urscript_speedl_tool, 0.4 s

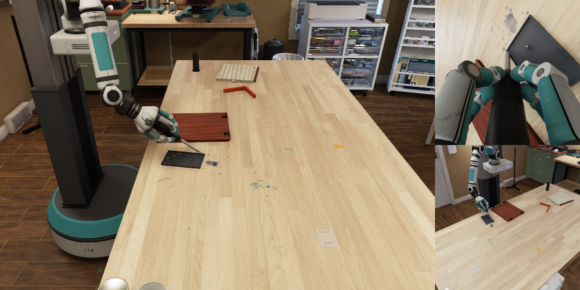R -167 639 1137, 76 64 9, -59 63 51, 26, tips 0 -19 147, 18 -5 147, 12 17 146, -13 18 147, -20 -6 146. Base. Camera 1505, 0 52 86, 100 0 0

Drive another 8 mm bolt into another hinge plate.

speedl(in_tool([-0.048, -0.066, 0.000, -0.57, 0.21, -1.10]), a=5)
rq_move(237)
set_thumb([0.000, 0.000, 0.000])
set_index([0.000, 0.000, 0.000])
set_middle([0.000, 0.000, 0.000])
set_ring([0.000, 0.000, 0.000])
set_little([0.000, 0.000, 0.000])
set_base([0.000, 0.000, 0.000])
